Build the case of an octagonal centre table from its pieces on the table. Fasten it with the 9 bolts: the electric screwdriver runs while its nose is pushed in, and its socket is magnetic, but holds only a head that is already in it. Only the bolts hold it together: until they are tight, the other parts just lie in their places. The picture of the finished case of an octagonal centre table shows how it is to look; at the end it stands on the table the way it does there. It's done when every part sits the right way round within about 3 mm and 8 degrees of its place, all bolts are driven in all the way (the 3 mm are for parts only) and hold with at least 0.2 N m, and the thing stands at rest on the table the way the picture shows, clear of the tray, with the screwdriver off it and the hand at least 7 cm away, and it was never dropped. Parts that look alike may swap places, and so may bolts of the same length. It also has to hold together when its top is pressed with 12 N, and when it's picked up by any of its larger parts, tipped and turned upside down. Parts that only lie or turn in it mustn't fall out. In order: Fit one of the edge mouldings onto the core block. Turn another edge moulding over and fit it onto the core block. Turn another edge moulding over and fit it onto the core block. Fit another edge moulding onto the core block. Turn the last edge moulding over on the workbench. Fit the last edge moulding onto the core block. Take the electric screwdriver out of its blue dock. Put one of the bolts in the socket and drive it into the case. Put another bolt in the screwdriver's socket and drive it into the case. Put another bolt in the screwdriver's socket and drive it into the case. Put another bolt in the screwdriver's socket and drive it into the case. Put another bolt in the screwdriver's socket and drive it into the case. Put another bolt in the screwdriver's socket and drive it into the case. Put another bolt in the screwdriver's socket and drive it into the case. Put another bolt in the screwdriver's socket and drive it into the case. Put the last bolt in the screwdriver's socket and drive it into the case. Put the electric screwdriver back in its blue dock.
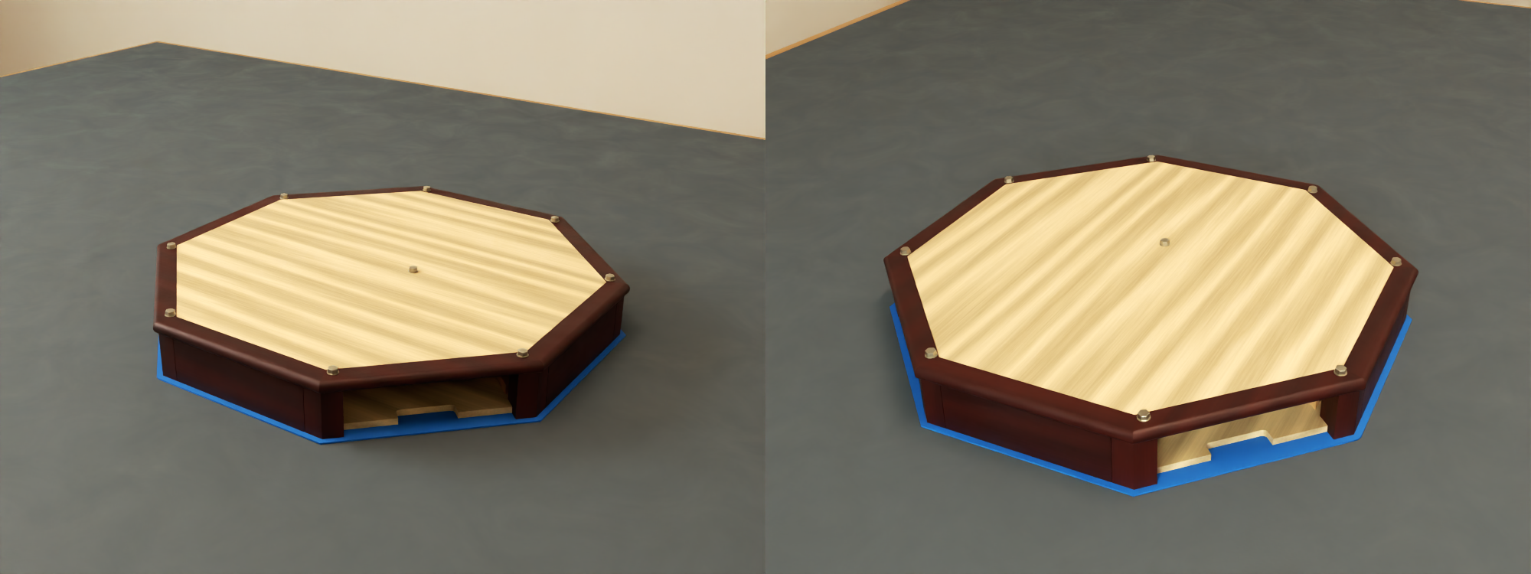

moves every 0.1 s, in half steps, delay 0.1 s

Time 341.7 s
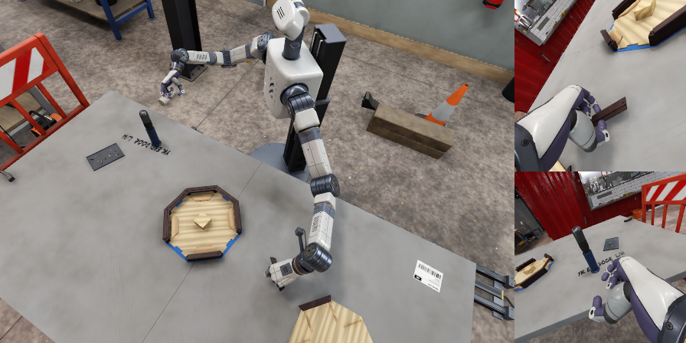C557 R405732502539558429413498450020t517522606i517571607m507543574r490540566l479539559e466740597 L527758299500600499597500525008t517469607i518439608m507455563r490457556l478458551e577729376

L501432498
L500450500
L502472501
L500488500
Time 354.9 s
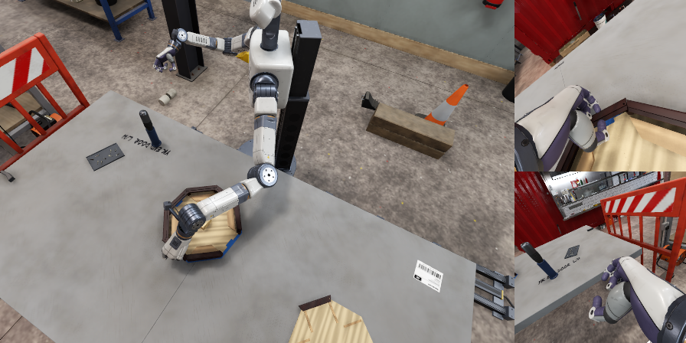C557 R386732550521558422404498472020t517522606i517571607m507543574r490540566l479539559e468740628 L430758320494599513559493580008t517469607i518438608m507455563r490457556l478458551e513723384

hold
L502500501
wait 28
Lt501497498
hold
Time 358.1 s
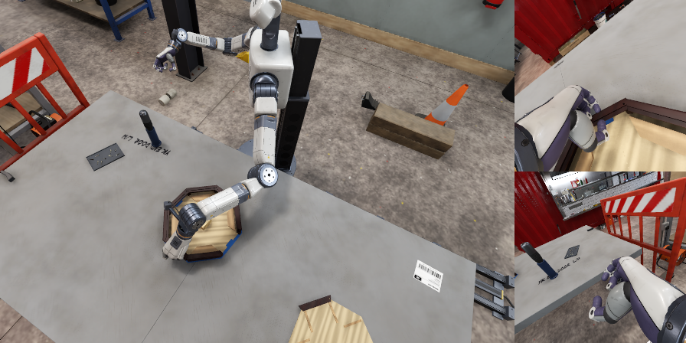C557 R386732551521558422404498472020t517522606i517571607m507543574r490540566l479539559e468740628 L430758321494599514559492581008t517469607i518438608m507455563r490457556l478458551e513723384

hold
hold
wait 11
L500502500
L500502500499500502500
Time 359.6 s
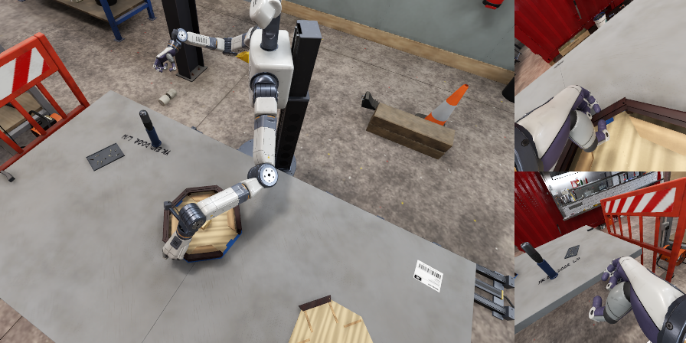C557 R386732551521558422404498472020t517522606i517571607m507543574r490540566l479539559e468740628 L430758321494599514559492581008t518469607i518438608m507455563r490457556l478458551e513723384

hold
hold
hold
hold
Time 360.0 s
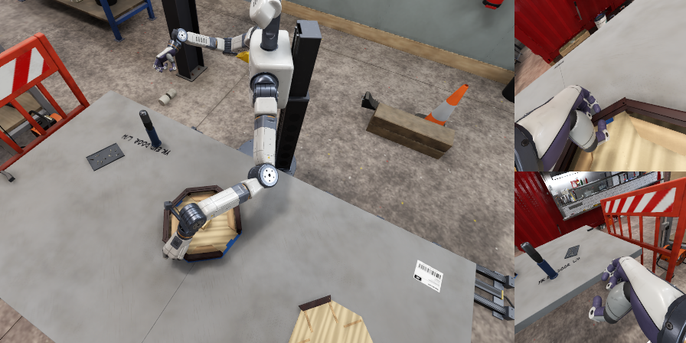C557 R386732551521558422404498472020t517522606i517571607m507543574r490540566l479539559e468740628 L430759321493599513559493581008t518469607i518438608m507455563r490457556l478458551e513724384

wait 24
Lt500496498
hold
hold
hold
hold
hold
hold
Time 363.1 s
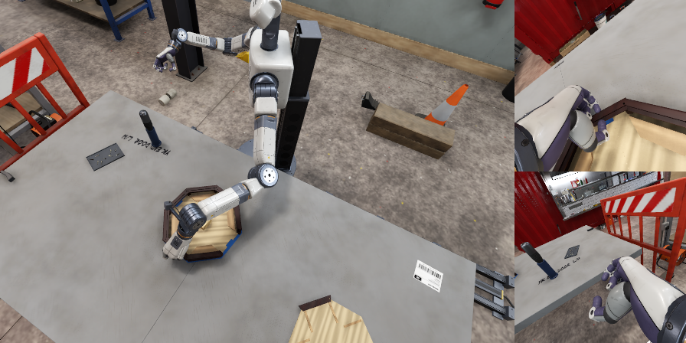C557 R386732551521558422404498472020t517522606i517571607m507543574r490540566l479539559e468740628 L430759321493599513559493581008t518469607i518438608m507455563r490457556l478458551e513724384

hold
hold
hold
hold
hold
hold
hold
hold
hold
hold
hold
hold
hold
hold
hold
hold
hold
Lt500496497
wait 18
Li501504498
hold
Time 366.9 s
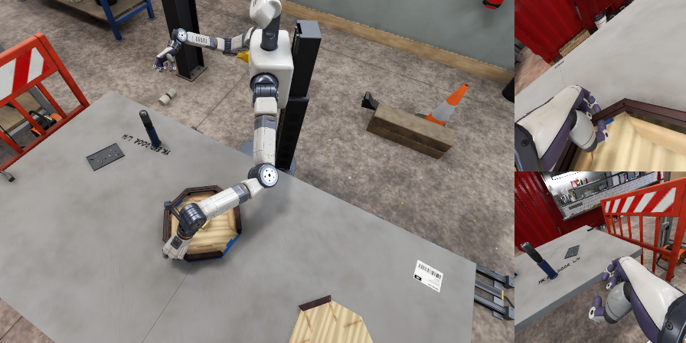C557 R386732551521558422404498472020t517522606i517571607m507543574r490540566l479539559e468740628 L430759321493599513559493581008t517469607i518438608m507455563r490457556l478458551e513724384

hold
hold
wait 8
Lt501496498
hold
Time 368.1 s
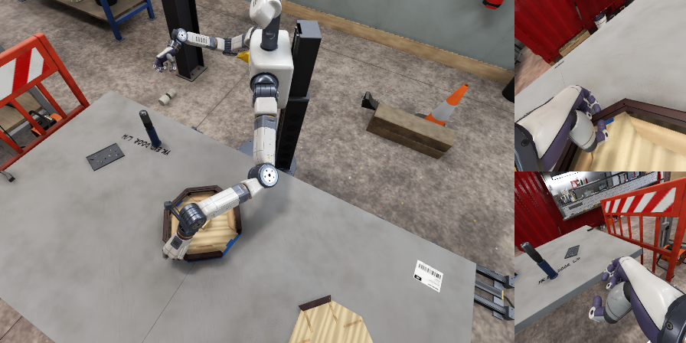C557 R386732551521558422404498472020t517522606i517571607m507543574r490540566l479539559e468740628 L430759321493599513559493581008t517469607i518438608m507455563r490457556l478458551e513724384

hold
Li500504499
hold
hold
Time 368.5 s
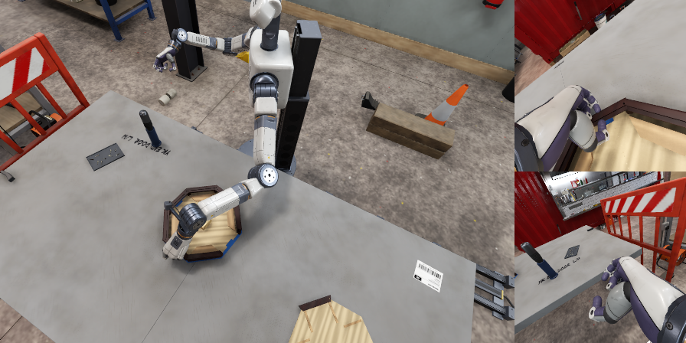C557 R386732551521558422404498472020t517522606i517571607m507543574r490540566l479539559e468740628 L430759321493599513559493581008t518469607i518438608m507455563r490457556l478458551e513724384

hold
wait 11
Lt500496497
hold
hold
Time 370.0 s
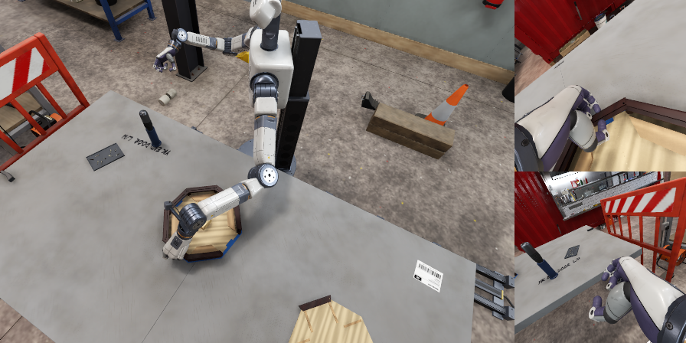C557 R386732551521558422404498472020t517522606i517571607m507543574r490540566l479539559e468740628 L430759321493599513559493581008t518469607i518438608m507455563r490457556l478458551e513724384

hold
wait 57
Li501505498
hold
hold
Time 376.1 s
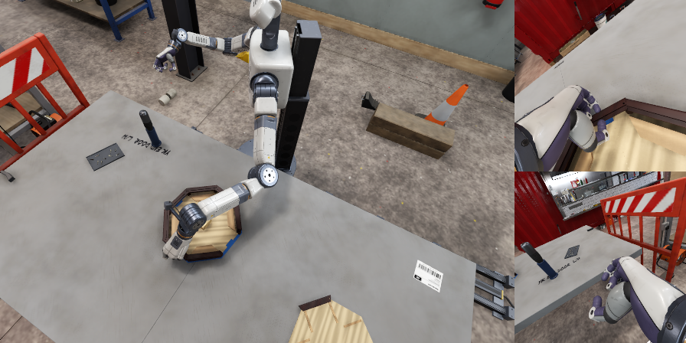C557 R386732551521558422404498472020t517522606i517571607m507543574r490540566l479539559e468740628 L430759321493599513559493581008t517469607i518438608m507455563r490457556l478458551e513724384

hold
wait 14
Lt500497498
hold
hold
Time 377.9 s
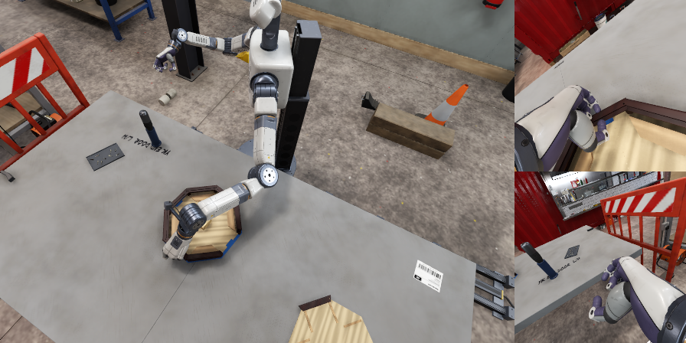C557 R386732551521558422404498472020t517522606i517571607m507543574r490540566l479539559e468740628 L430759321493599513559493581008t517469607i518438608m507455563r490457556l478458551e513724384

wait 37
Lt501496497i501504498
hold
hold
hold
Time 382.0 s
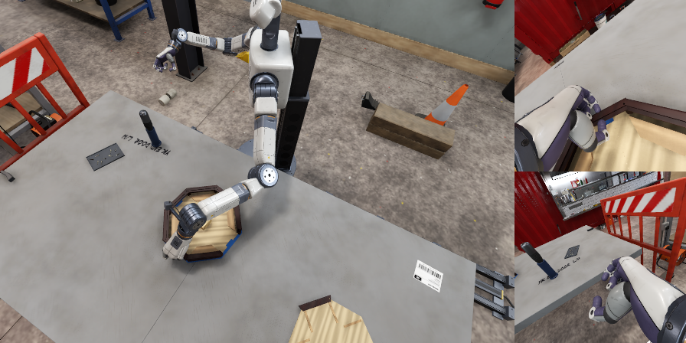C557 R386732551521558422404498472020t517522606i517571607m507543574r490540566l479539559e468740628 L430759321493599513559493581008t518469607i518438608m507455563r490457556l478458551e513724384

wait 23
Li500504499
hold
hold
hold
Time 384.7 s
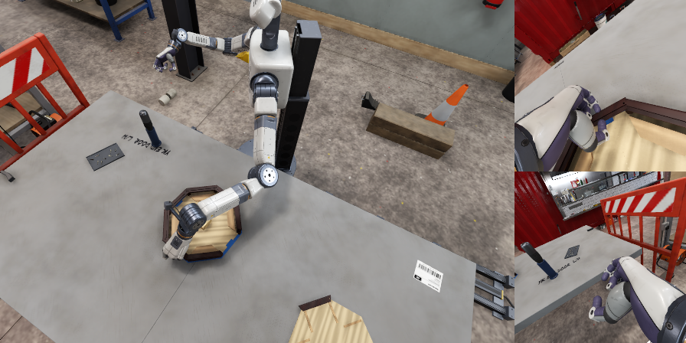C557 R386732551521558422404498472020t517522606i517571607m507543574r490540566l479539559e468740628 L430759321493599513559493581008t518469606i518438608m507455563r490457556l478458551e513724384

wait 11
Lt500497498
hold
hold
hold
